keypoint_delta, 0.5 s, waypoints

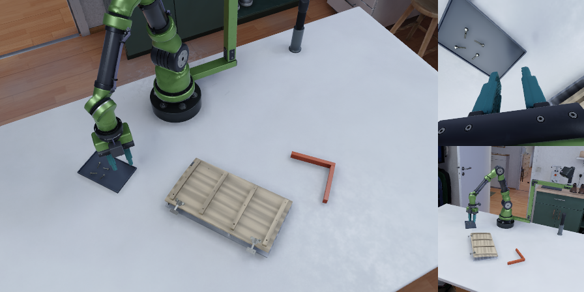R -276 890 593, 2 100 -5, 92 0 39, 34. Camera 967, 0 81 59, 100 0 0

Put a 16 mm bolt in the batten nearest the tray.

R428532546492500529491500471
